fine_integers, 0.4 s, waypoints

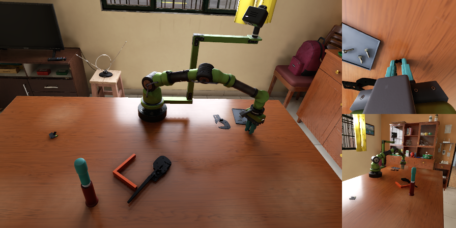R 163 535 19, 0 -1 -100, 86 51 0, 18. Camera 1037 26 797, -79 7 -61, 4 100 5
16309,53530,1878,15528,27255,-60,1833

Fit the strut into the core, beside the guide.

17922,50664,5734,17028,26341,-19,1478
